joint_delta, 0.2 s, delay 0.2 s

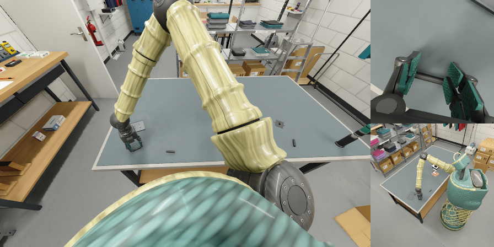R joints 121 10 34 115 -70 -36 -98, 618 -14 25, 0 0 -100, -7 -100 0, 52. Torso joints 610. Base. Head -35 49. Camera 114 -45 695, 53 -37 -76, -57 -82 0

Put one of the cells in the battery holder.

R523514512510522481483497 B500500500 E501500
